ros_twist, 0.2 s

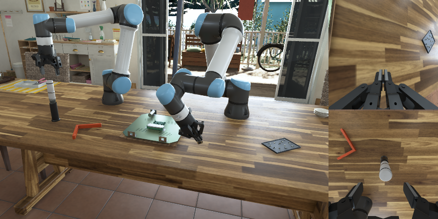R 435 -587 1038, 0 0 -100, 0 -100 0, 85. L 548 243 827, -35 46 -82, 3 88 48, 3. Camera 1522 347 1338, -90 -24 -37, -26 96 1

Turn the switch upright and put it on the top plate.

right_twist: {linear: {x: 0.000, y: -0.004, z: 0.001}, angular: {x: 0.00, y: 0.00, z: 0.00}}
right_gripper: {position: 0.085}
left_twist: {linear: {x: -0.064, y: -0.043, z: 0.001}, angular: {x: 0.02, y: -0.45, z: 0.54}}
left_gripper: {position: 0.000}
